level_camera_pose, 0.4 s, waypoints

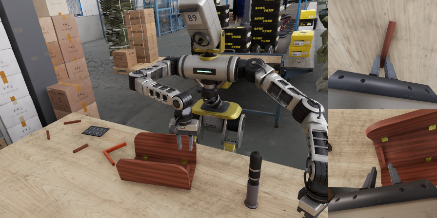R 37 544 755, 0 100 0, -96 0 28, 34. L 410 687 487, 0 100 0, -84 0 -55, 13. Base. Camera 1462, -4 43 90, 100 10 0
R509636439500600500404500528034 L603672372500600500416500445013 B500500500

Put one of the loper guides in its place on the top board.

R509634439500600500404500528039 L603672372500600500416500445000
